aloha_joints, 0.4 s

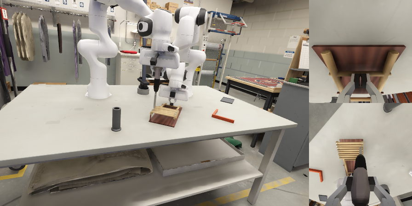R joints 0 0 30 128 1 52 -114, 512 -99 266, -2 1 -100, -61 -79 0, 27. L joints 45 21 -1 161 4 -15 2, 356 92 36, 19 -15 -97, 61 79 0, 2. Camera 1292 -425 406, -87 36 -33, 35 93 10
[0.788, 0.360, -0.021, 2.802, 0.078, -0.270, 0.040, 0.03, -0.002, 0.008, 0.521, 2.239, 0.017, 0.900, -1.985, 0.34]

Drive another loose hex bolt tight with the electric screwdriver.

[0.780, 0.381, -0.015, 2.795, 0.072, -0.278, 0.043, 0.08, -0.005, 0.001, 0.518, 2.253, 0.022, 0.893, -1.995, 0.00]
